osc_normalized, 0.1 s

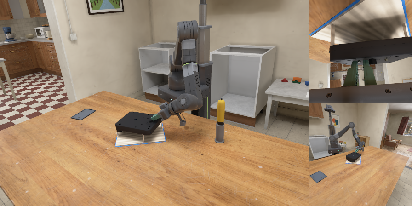R 458 309 98, 41 -74 -53, 87 49 0, 11. Base. Camera 958 1207 630, -45 -80 -40, -85 52 -8

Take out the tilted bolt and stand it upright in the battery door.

[0.000, 0.000, 0.000, 0.000, 0.000, 0.000, 0.80, 0.000, 0.000, 0.000]
